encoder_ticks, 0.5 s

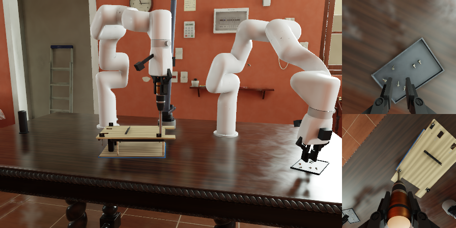R joints 37 22 12 81 -6 78 91, 467 90 275, 1 -1 -100, -67 -74 0, 34. L joints -43 27 6 110 -6 53 172, 456 639 52, -15 -7 -99, -43 90 0, 26. Camera 1505 368 386, -96 -22 -19, -22 97 1
2468,2300,2185,2967,1985,2931,3087,34,1561,2352,2117,3305,1979,2646,4006,26

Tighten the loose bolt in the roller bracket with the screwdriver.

2467,2300,2185,2971,1985,2926,3087,24,1561,2352,2117,3305,1979,2647,4006,26
